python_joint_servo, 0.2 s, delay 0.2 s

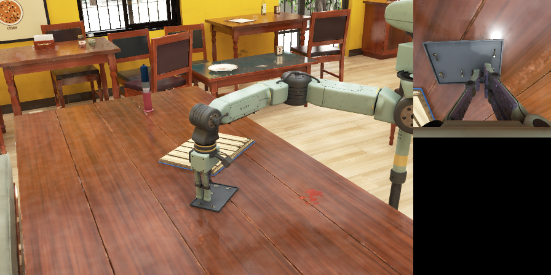R joints 58 95 -93 77 -87 88 -109, 809 -212 29, 4 -5 -100, 79 61 0, 6. Torso joints 591. Base. Camera 1225 836 690, -35 -85 -39, -92 40 -5
arm.servo_j([1.008, 1.662, -1.619, 1.342, -1.525, 1.527, -1.895])
arm.gripper.move(0.006)
torso.move(0.591)
base.move(0.000, 0.000, 0.000)

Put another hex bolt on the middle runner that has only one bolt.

arm.servo_j([1.074, 1.692, -1.588, 1.376, -1.493, 1.569, -1.649])
arm.gripper.move(0.000)
torso.move(0.588)
